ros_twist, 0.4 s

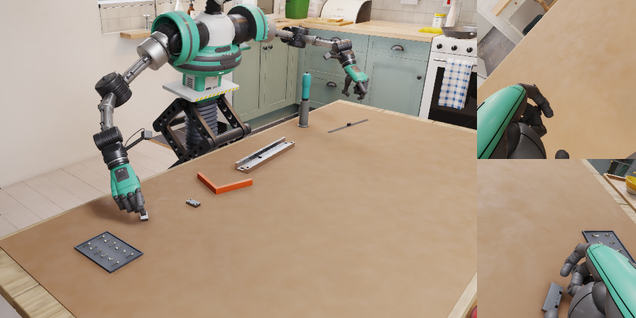R 435 -670 24, 17 27 -95, 84 -54 0, 29, tips 16 16 107, 16 78 107, 6 43 75, -10 40 66, -21 39 59. L 518 333 142, 0 0 -100, -97 25 0, 29, tips 16 -17 107, 16 -77 108, 7 -44 74, -10 -40 66, -21 -39 60. Base. Camera 1334 -1307 658, -60 69 -41, 75 66 1

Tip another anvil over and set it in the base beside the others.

right_twist: {linear: {x: 0.000, y: 0.000, z: -0.006}, angular: {x: 0.00, y: 0.00, z: 0.00}}
right_gripper: {position: 0.029}
right_thumb: {thumb_x: 0.000, thumb_y: 0.000, thumb_z: 0.000}
right_index: {index_x: 0.000, index_y: 0.000, index_z: 0.000}
right_middle: {middle_x: 0.000, middle_y: 0.000, middle_z: 0.000}
right_ring: {ring_x: 0.000, ring_y: 0.000, ring_z: 0.000}
right_little: {little_x: 0.000, little_y: 0.000, little_z: 0.000}
left_twist: {linear: {x: 0.000, y: 0.000, z: 0.000}, angular: {x: 0.00, y: 0.00, z: 0.00}}
left_gripper: {position: 0.029}
left_thumb: {thumb_x: 0.000, thumb_y: 0.000, thumb_z: 0.000}
left_index: {index_x: 0.000, index_y: 0.000, index_z: 0.000}
left_middle: {middle_x: 0.000, middle_y: 0.000, middle_z: 0.000}
left_ring: {ring_x: 0.000, ring_y: 0.000, ring_z: 0.000}
left_little: {little_x: 0.000, little_y: 0.000, little_z: 0.000}
cmd_vel: {linear: {x: 0.000, y: 0.000}, angular: {z: 0.000}}
